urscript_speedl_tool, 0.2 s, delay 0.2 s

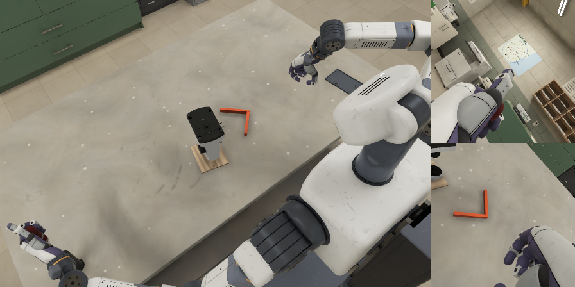R 259 871 864, 19 97 -18, -70 26 66, 15, tips 17 26 106, 17 68 108, 6 43 74, -10 40 66, -21 39 59. L -543 858 387, -10 -17 98, 99 10 12, 0, tips 67 -95 79, 22 -47 83, 5 -47 82, -12 -45 79, -30 -54 79. Base. Camera 1165, -5 81 58, 100 6 0

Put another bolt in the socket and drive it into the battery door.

speedl(in_tool([0.000, 0.000, 0.000, 0.00, 0.00, 0.00]), a=5) # right
rq_move(216) # right
set_thumb([0.000, 0.000, 0.000]) # right
set_index([0.000, 0.000, 0.000]) # right
set_middle([0.000, 0.000, 0.000]) # right
set_ring([0.000, 0.000, 0.000]) # right
set_little([0.000, 0.000, 0.000]) # right
speedl(in_tool([0.000, 0.000, 0.000, 0.00, 0.00, 0.00]), a=5) # left
rq_move(255) # left
set_thumb([0.000, 0.000, 0.000]) # left
set_index([0.000, 0.005, -0.004]) # left
set_middle([0.000, 0.000, 0.000]) # left
set_ring([0.000, 0.005, -0.006]) # left
set_little([0.000, 0.000, 0.000]) # left
set_base([0.000, 0.000, 0.00])
